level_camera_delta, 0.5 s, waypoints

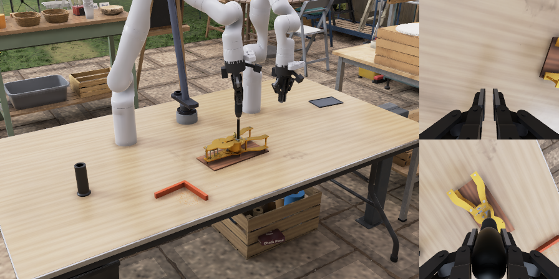R 104 616 1642, 12 99 0, 2 0 -100, 34. L 307 705 1872, 0 100 0, -73 0 -68, 11. Camera 876, 0 44 90, 100 1 0

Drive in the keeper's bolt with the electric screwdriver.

R500507500500500500491
